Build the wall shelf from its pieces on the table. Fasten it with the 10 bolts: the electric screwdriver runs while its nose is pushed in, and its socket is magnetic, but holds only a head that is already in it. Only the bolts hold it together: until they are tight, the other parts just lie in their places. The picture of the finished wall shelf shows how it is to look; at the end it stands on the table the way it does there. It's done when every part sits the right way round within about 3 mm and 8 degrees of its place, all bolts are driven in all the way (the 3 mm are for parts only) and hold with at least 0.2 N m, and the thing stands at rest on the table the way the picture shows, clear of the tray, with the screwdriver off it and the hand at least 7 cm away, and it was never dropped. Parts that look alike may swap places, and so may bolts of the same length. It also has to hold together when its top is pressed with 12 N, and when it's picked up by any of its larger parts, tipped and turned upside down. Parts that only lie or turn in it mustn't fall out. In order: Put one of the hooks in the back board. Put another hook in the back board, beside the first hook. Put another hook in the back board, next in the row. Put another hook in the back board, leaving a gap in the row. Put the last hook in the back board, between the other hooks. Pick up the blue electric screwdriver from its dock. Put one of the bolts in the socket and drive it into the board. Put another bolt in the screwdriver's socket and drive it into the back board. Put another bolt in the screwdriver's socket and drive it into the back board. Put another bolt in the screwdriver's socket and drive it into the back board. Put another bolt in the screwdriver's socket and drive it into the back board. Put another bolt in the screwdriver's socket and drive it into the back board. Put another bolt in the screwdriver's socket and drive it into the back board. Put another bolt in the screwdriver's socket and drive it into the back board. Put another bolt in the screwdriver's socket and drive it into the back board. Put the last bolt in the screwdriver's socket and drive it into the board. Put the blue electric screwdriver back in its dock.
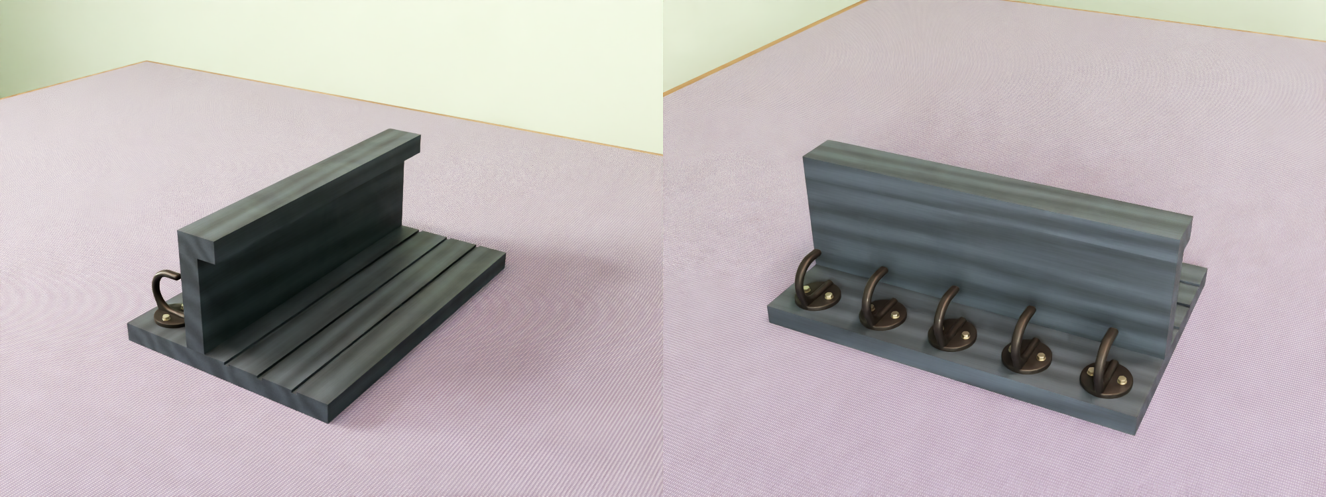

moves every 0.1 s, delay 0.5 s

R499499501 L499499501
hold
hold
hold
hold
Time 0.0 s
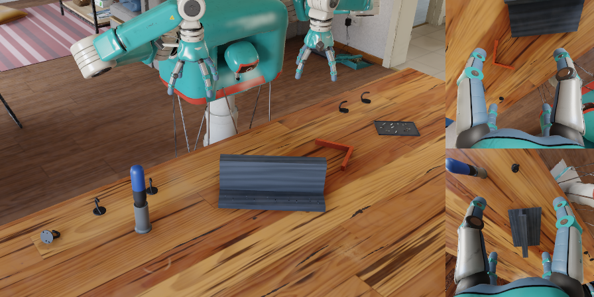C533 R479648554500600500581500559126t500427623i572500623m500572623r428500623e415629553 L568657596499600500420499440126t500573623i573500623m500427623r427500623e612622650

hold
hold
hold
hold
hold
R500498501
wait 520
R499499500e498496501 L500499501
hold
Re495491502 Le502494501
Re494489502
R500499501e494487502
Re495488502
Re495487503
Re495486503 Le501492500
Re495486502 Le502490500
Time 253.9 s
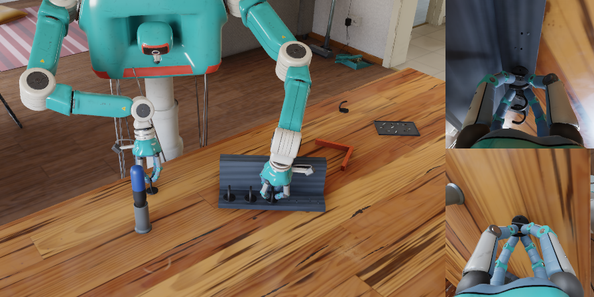C533 R443728556508595471550522584010t500487623i512500623m500511623r489500623e370657563 L534725534492596528568526431026t500519623i519500623m500480623r481500623e549647585

Ri493498496m501494497r506498497
Ri493498496m501494497r506498497
Ri493498497m501494497r506498497
Ri493498497m501494497r506498497
Ri493498497m501494497r506498497
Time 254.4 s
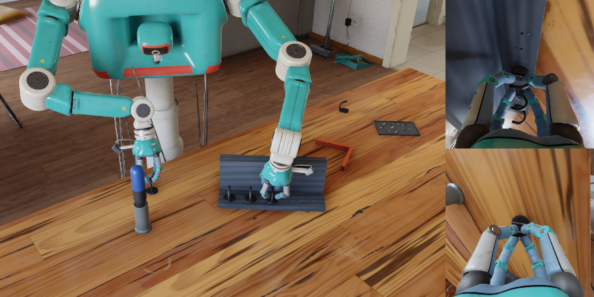C533 R443728556508595471550522584010t500487623i512500623m500511623r489500623e370657563 L534725534492596528568526431026t500519623i519500623m500480623r481500623e549647585

Ri493498497m501494497r506498497
Ri493498497m501494497r506498497
Ri493498496m501494497r506498497
Ri493498496m501494497r506498497
Ri493498497m501494497r506498497
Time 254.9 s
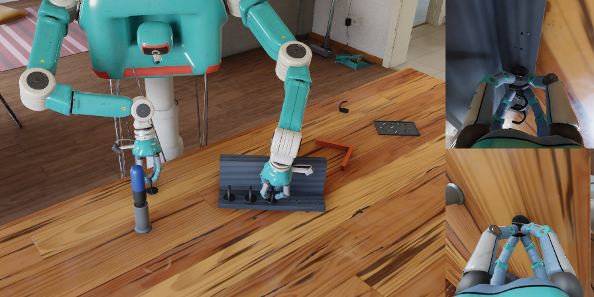C533 R443728556508595471550522584010t500487623i512500623m500511623r489500623e370657563 L534725534492596528568526431026t500519623i519500623m500480623r481500623e549647585

Ri493498497m501494497r506498497
Ri493498497m501494497r506498497
Rt500504498i493498497m501494497r506498497
Ri493498497m501494497r506498497
Ri493498497m501494497r506498497
Ri493498496m501494497r506498497
Ri493498496m501494497r506498497
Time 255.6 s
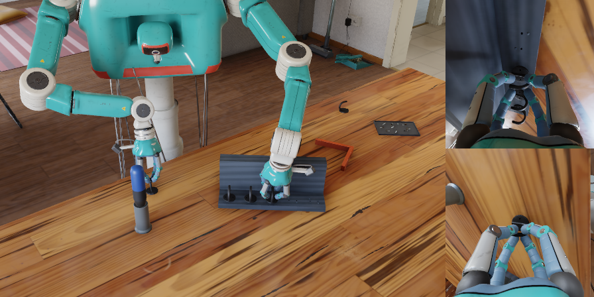C533 R443728556508595471550522584010t500487623i512500623m500511623r489500623e370657563 L534725534492596528568526431026t500519623i519500623m500480623r481500623e549647585

Ri493498497m501494497r506498497
Ri493498497m501494497r506498497
Ri493498497m501494497r506498497
Ri493498497m501494497r506498497
Ri493498497m501494497r506498497
Ri493498497m501494497r506498497
R500494501i493498496m501494497r506498497 L500495500
R500485500i493498496m501494497r506498497 L501491498
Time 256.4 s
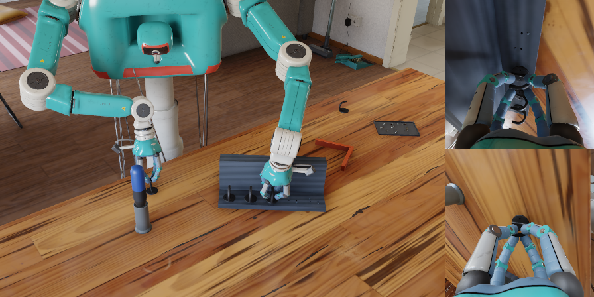C533 R443728556508595471550522584010t500487623i512500623m500511623r489500623e370657563 L534725534492596528568526431026t500519623i519500623m500480623r481500623e549647585

R499477500i493498496m501494497r506498497 L501487497
R498473499i493498497m501494497r506498497 L500487497
R494470496i493498497m501494497r506498497 L500486497
R486469492i494498497m501494497r506498497 L500484497
R479468487i493498497m501494497r506498497 L499483498
R475466485i493498497m501494497r506498497 L498484499
R473464484i493498497m501494497r506498497 L497483501
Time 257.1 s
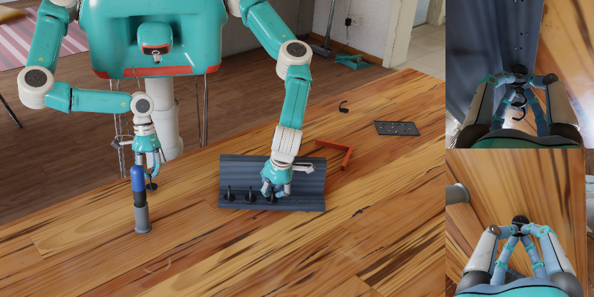C533 R443723556508595471550522584010t500487623i512500623m500511623r489500623e369655561 L534722533492596528568526431026t500519623i519500623m500480623r481500623e549646585

R472464482i493498497m501494497r506498497 L496481505
R471464480i493498497m501494497r506498497 L495480508
R470464480i493498497m501494497r506498497 L493480510
R469464479i493498496m501494497r506498497 L492480510
R470466480i493498496m501495497r506498497 L493480511
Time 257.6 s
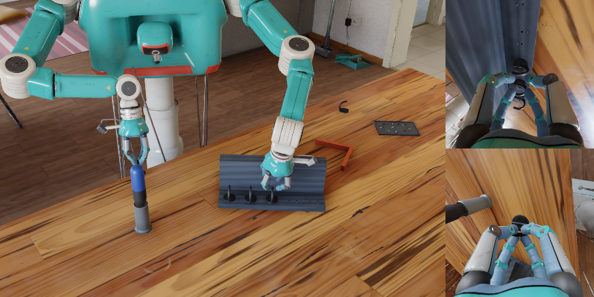C533 R435706550508595470550522584010t500487623i512500623m500511623r489500623e359644558 L534715531492596528568526431026t500519623i519500623m500480623r481500623e551642584

R472467481i493498497m501494497r506498497 L493481511
R475465481t500505498i494498497m501494497r506498497 L492482512
R475465481i494498497m501494497r506498497 L492484511
R474467481i493498497m501494497r506498497 L494487508
R477473484t500504498i493498497m501494497r506498497 L496489506e503500503
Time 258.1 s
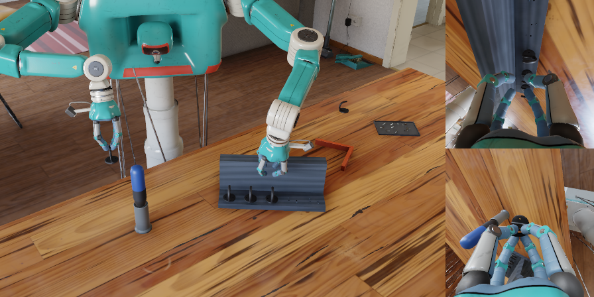C533 R418687539508595470550522584010t500487623i512500623m500511623r489500623e342628560 L531705535492596528568526431026t500519623i519500623m500480623r481500623e557637587

R483480488i493498497m501494497r506498497 L496490505
R490486493i493498497m501494497r506498497 L496492505
R496493498i493498497m501495497r506498497
Ri493498497m501495497r506498497
R500498501i493498497m501495498r506498498
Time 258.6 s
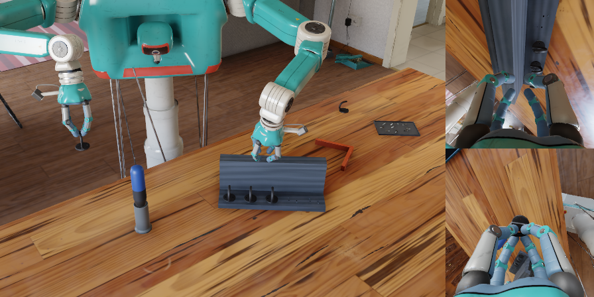C533 R404669528508595470550522584010t500488623i512500623m500511623r489500623e331616566 L527696540492596528568526431026t500519623i519500623m500480623r481500623e562633590

Ri494498497m501494498r506498498
Ri493498496m501494497r506498497
Rt500505498i493498497m501494497r506498497
Ri494498497m501494497r506498497
Rt500504498i494498497m501495497r506498497
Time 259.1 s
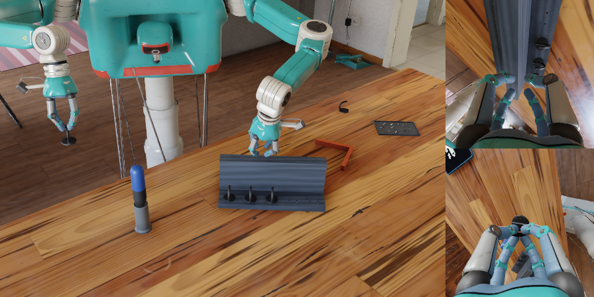C533 R399664524508595471550522584010t500487623i512500623m500511623r489500623e328613568 L526694542492596528568526431026t500519623i519500623m500480623r481500623e563633590

R501498501i494498497m501495498r506498497 L501498502 B500500503
R503498500500499500500i493498497m501495498r506498497 L503498503 B500500508
R507498499500498500500i493498497m501495498r506498497 L506498506500498500500 B500500515
R510498498500498500500i493498497m501494497r506498497 L509499509499497500500 B499500521
R512498498500498500500i493498497m501494497r506498497 L510499509499497500500 B499501526
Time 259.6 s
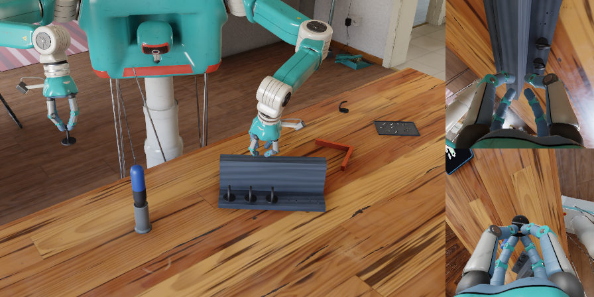C533 R399664524507595471550522584010t500488623i512500623m500511623r489500623e328613568 L526694542492596528568526431026t500519623i519500623m500480623r481500623e563633590

R512498499500498500500i493498497m501494497r506498497 L510498509500498500500 B500502531
R512499498500498500500i494498497m501495497r506498497 L509499508500498500500 B500503535
R511499498500498500500i494498497m501495498r506498497 L509499507500498500500 B499504539
R511498500499497500500i494498497m501495498r506498497 L509498508500498500500 B499506544
R511497501i494498497m501495498r506498497 L508498509500498500500 B499507548
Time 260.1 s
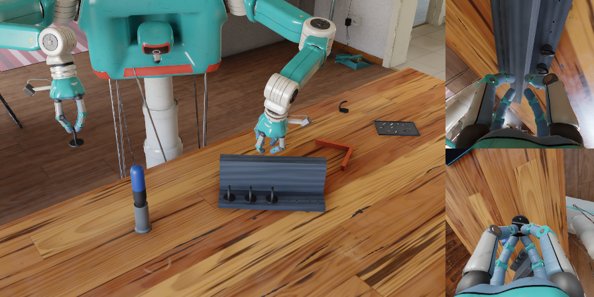C533 R405664522509595471545522587010t500487623i512500623m500511623r489500623e332613562 L531694547490596527572526435026t500519623i519500623m500480623r481500623e567632597

R513498501500498500500i493498496m501494497r506498497 L508499509500498500500 B498509552
R513499501i493498496m501494497r506498497 L509499509500498500500 B498511556
R512498503500498499500i494498497m501494497r506498497 L508498510500498500500 B498513560
R511498503500498499500i494498497m501495497r506498497 L508498509 B497515561
R509498504i494498497m501495497r506498497 L506498507500499500500 B496518562
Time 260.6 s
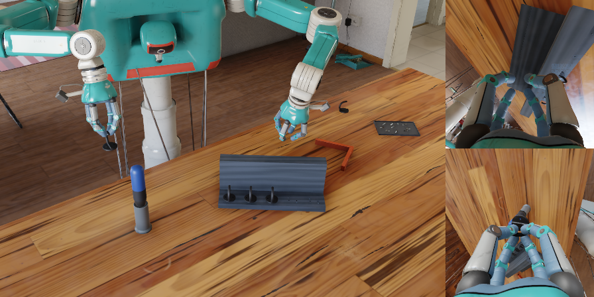C533 R428663517514595473528522593010t500488623i512500623m500511623r489500623e350614545 L548694565486596525582525449026t500519623i519500623m500480623r481500623e575632620

R509498505500499500500i494498497m501495497r506498497 L506498509 B495520568
R512498506500498500500i494498497m501495498r506498497 L507499512500498500500 B495523572
R512499506500498500500i494498497m501495498r506498497 L507499513 B496526577
R512498508499498500500i494498497m501495498r506498497 L506499514500498500500 B497529580
R510498508i493498497m501495498r506498497 L505499511 B498532576
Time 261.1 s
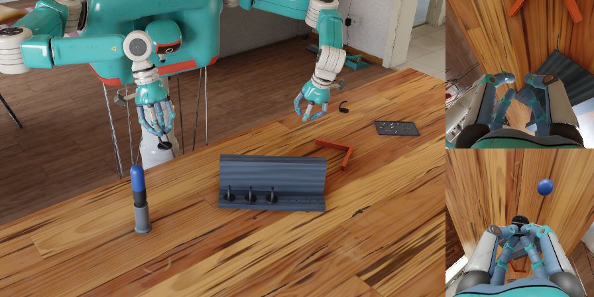C533 R462663518521595478503522598010t500488623i512500623m500511623r489500623e379615525 L565694595480596520593525472026t500519623i519500623m500480623r481500623e578631655

R504498505500500500500t500505498i493498497m501495498r506498497 L503498505 B498535576
R503498505i493498497m501495498r506498497 L503498505 B499538579
R505498507500499500500i494498497m501495498r506498497 L503498509500499500500 B501540588
R510498512500498500500t500504498i494498497m501495497r506498497e511497507 L502499517500498500500 B504542592
R507499510i493498497m501495497r506498497 L502500511e498497507 B506546575
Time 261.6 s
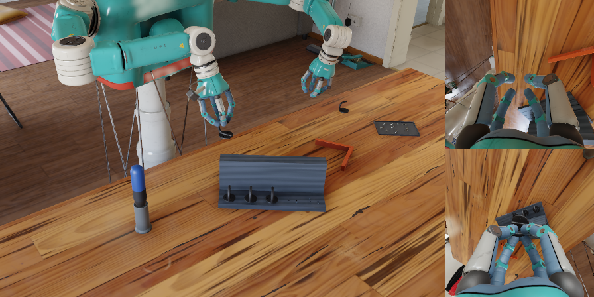C533 R501663532527595485473522594010t500488623i512500623m500511623r489500623e420615513 L575694637475596513597525503026t500519623i519500623m500480623r481500623e568629698

R495500496500502500500i493498497m501495498r506498497e497498497 L505499493500502500500 B506549562
R488500488500504500500i494498497m501495498r506498497 L507498485501504501500 B505551558
R494495494500503499500i494498497m501495498r506498497 L508495492500504500500 B504554560
R498498503i494498497m501495498r506498497 L504500502 B504556559
R499498505500501500500i494498497m501495498r506498497 L502500504 B504559558
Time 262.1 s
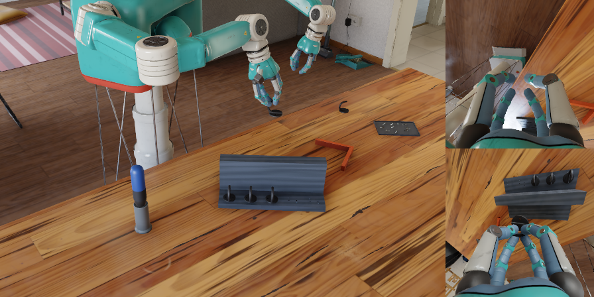C533 R536663562530595496441522578009t500488623i512500623m500511623r489500623e468615515 L568694687472596503590526537026t500519623i519500623m500480623r481500623e539627740

Ri494498497m501495497r506498497 L502498502 B503562554
R499499501500501500500i494498497m501495497r506498497 L503498501500501500500 B503564552
R498499502i494498497m501495497r506498497 L502498502 B503567549
R498499502500501500500i494498497m501495498r506498497 L503499503500501500500 B502570548
R498498501i494498497m501495498r506498497 L502499503 B502572544
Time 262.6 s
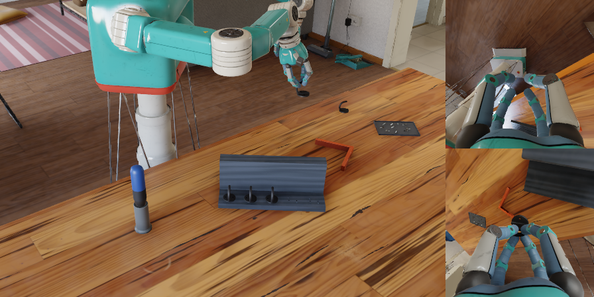C533 R557663591530595504422522559009t500488623i512500623m500511623r489500623e507614525 L555694720471596495577526559026t500519623i519500623m500480623r481500623e510629759

R497497499500502500500i494498497m501495498r506498497 L502498501501502500500 B502574539
R497498498i494498497m501495498r506498497 L505498500 B501577536
R498498498500502500500i494498497m501495498r506498497 L505499500500502500500 B500579533
R498499498i494498497m501495497r506498496 L504499501 B500581528
R497498496500502500500i494498497m501495497r506498496 L505499500500502500500 B500583523
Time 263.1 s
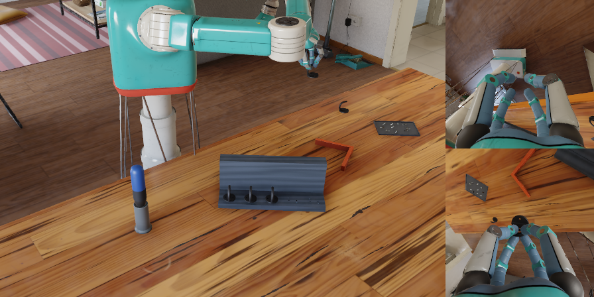C533 R569664624528595512410522537009t500488623i512500623m500511623r489500623e540614546 L533694747474596487558526577026t500519623i519500623m500480623r481500623e478629771

R498498494i494498497m501495497r506498497 L507498499500502500500 B499585518
R499499494501502500500i494498497m501495498r506498497 L508498498500502500500 B498586514
R498499494500502500500i494498497m501495498r506498497 L507498498500502500500 B498588509
R498498493500502500500i494498497m501495498r506498497 L507498498500502500500 B498589503
R499498492500503500500i494498497m501495497r506498497 L508498498500502500500 B498591498
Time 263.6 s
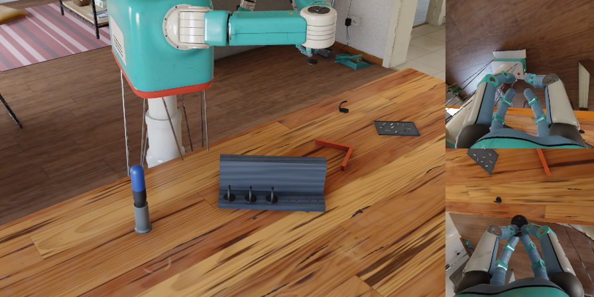C533 R572663649525595516404522520009t500488623i512500623m500511623r489500623e562614568 L514694764476596483543526586026t500519623i519500623m500480623r481500623e456629773

R499498491i494498497m501495497r506498497 L508498497500503500500 B497592493
R499498492500502500500i494498497r506498497 L508498496 B496593488
R499498491500502500500t500505497i494498497m501495498r506498497 L508498495501502499500
R498499500500500500500i494498497m501495498r506498497 L496498499501500500500 B496590516
R495498518500496500500t500504498i494498497m501495498r506498497 L477499510500496500500 B507589525
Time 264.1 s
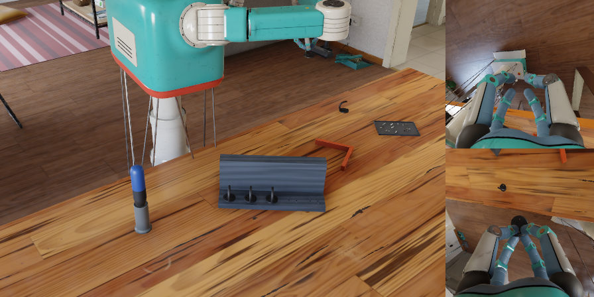C533 R572664661524595519403522512009t500488623i512500623m500511623r489500623e572614580 L505694771478596481535526590026t500519623i519500623m500480623r481500623e446630772

R496498520i494498497r506498497 L482503512 B522589499
R508501492500502500500i494498497r506498497 L516501496499502500500 B532587479
R513501470501505500500i494498497r506498497 L532496483500505501500 B538586478
R505498478500504500500i494498497r506498497 L521496488501504500500 B545585478
R498497494i494498497r506498497 L506500498500502500500 B552584478
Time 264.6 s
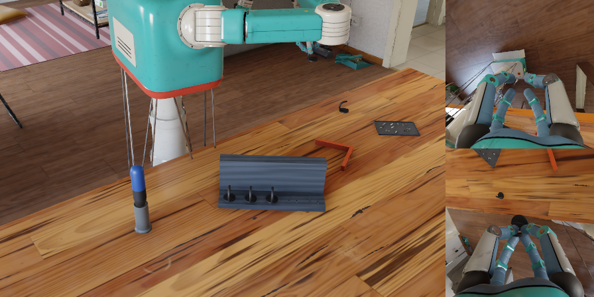C533 R572663657524595519404521515009t500488623i512500623m500511623r489500623e572614578 L509693769477596483539525589026t500519623i519500623m500480623r481500623e450630772

R501498498500501500500i494498497r506498497 L504500500 B557583477
R504500496i494498497r506498497 L505499496 B560582478
R501498495i494498497r506498497 L502497496 B562580478
R499498498i494498497r506498497 L499498498 B562579477
R499498498i494498497r506498497 L499498498 B560578477
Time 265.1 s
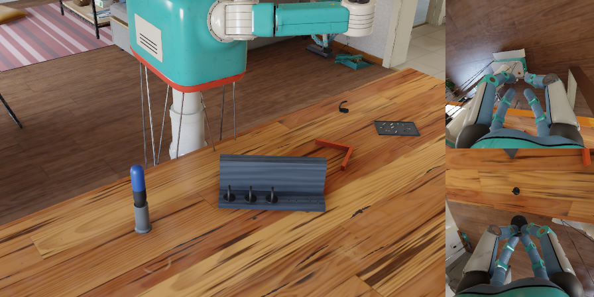C533 R590663671524595519403522513009t500488623i511500623m500511623r489500623e593614591 L525693781478596482537526589026t500519623i519500623m500480623r481500623e466631782

R502499496i494498497r506498497 L502499497 B555577477
Ri494498497r506498497 L501498496 B550576477
R498497497i494498497r506498497 L499498497 B543576477
R499498497i494498497r506498497 L499498497 B534575477
R499498496i494498497r506498497 B525575476
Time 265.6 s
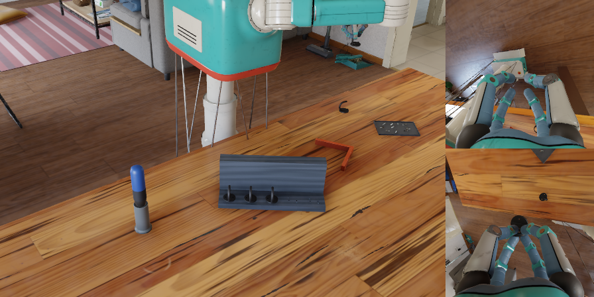C533 R621663689524595519403522514009t500488623i511500623m500511623r489500623e623614608 L556694800477596481537526589026t500519623i519500623m500480623r481500623e498631800

R499497496i494498497r506498497 L499498496 B515574476
R499497497i494498497r506498497 L500498497
R498498495500501500500i494498497r506498497 L501498496500501499500 B497574468
R499498488500502500500i494498497r506498497 L506497491500503499500 B494573468
R499499496500499500500i494498497r506498497 L497498496501500500500 B491569487
